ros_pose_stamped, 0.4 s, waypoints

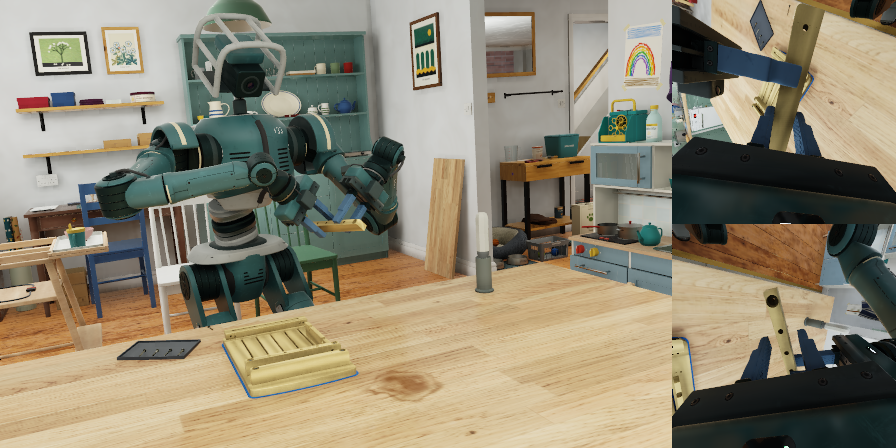R 420 -12 222, 0 72 -69, -15 69 71, 38. L 472 5 227, 0 -70 -71, 0 71 -70, 27. Base. Camera 1558 -782 447, -81 57 -16, 58 81 -8
right_pose: {position: {x: 0.4199, y: -0.0125, z: 0.2216}, orientation: {x: -0.069, y: 0.917, z: 0.391, w: 0.029}}
right_gripper: {position: 0.0379}
left_pose: {position: {x: 0.4716, y: 0.0053, z: 0.2273}, orientation: {x: 0.001, y: 0.925, z: -0.381, w: 0.002}}
left_gripper: {position: 0.0268}
base: {forward: 0.0000, left: 0.0000, turn_left: 0.000}

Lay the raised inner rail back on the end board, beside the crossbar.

right_pose: {position: {x: 0.4198, y: -0.0106, z: 0.2200}, orientation: {x: -0.067, y: 0.918, z: 0.391, w: 0.029}}
right_gripper: {position: 0.0000}
left_pose: {position: {x: 0.4715, y: 0.0052, z: 0.2271}, orientation: {x: 0.002, y: 0.925, z: -0.381, w: 0.000}}
left_gripper: {position: 0.0004}
base: {forward: 0.0000, left: -0.0001, turn_left: 0.000}
